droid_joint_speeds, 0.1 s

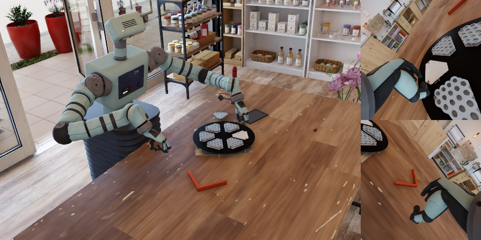R joints 46 74 -30 124 81 -86 72, 504 -259 148, 0 0 -100, 98 18 0, 18, tips 14 18 91, 14 60 92, 5 36 62. L joints 49 50 -27 89 78 -76 31, 614 248 69, -1 -4 -100, -92 38 0, 6, tips 15 -26 90, 15 -53 91, 6 -37 62. Torso joints 190. Base. Camera 1389 -1215 1007, -55 68 -48, 80 59 -7

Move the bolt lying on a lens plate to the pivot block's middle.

[0.00, 0.00, 0.00, 0.00, 0.00, 0.00, 0.00, 0.77, 0.000, 0.000, 0.000, 0.000, 0.000, 0.000, 0.000, 0.000, 0.000, -0.01, -0.01, -0.05, 0.09, -0.08, 0.01, -0.14, 0.93, 0.000, 0.000, 0.000, 0.000, 0.000, 0.000, 0.000, 0.000, 0.000, 0.000, 0.000, 0.000, 0.00]
